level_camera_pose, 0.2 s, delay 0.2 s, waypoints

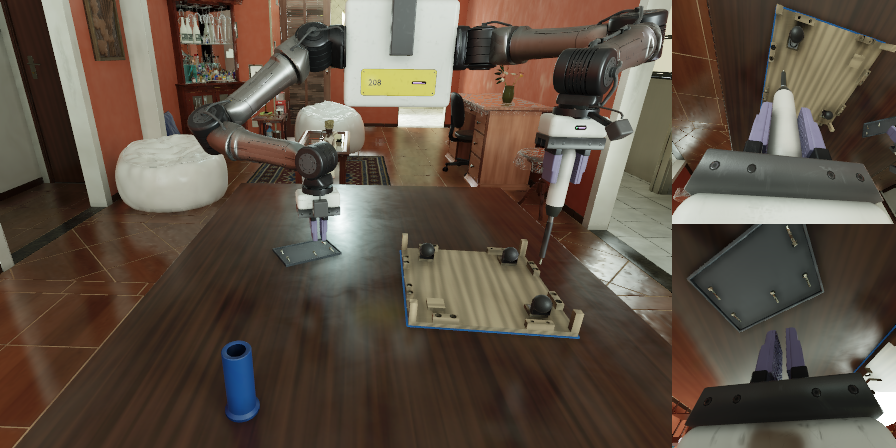R -38 390 872, 1 100 -1, 98 -1 18, 9. L 405 200 709, -1 100 -3, -100 -1 4, 30. Base. Camera 466, 0 39 92, 100 -1 0
R491598468501600499598499518009 L601550427499600497400499504030 B500500500

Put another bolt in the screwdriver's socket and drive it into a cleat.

R490603472511598481588500548010 L610560425498600497400499509001
